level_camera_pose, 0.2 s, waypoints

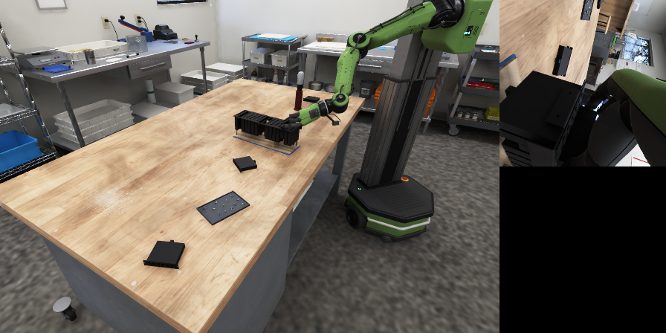R 164 483 1106, -75 40 53, -58 0 -82, 44, tips 15 7 125, 15 88 125, 6 45 63, -10 43 56. Base. Camera 606, 0 54 84, 100 0 0
R541621526425540553442500418044t500500500i500500500m500500500r500500500 B500500500

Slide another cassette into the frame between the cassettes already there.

R541621526425540553442499418029t502529496i502470497
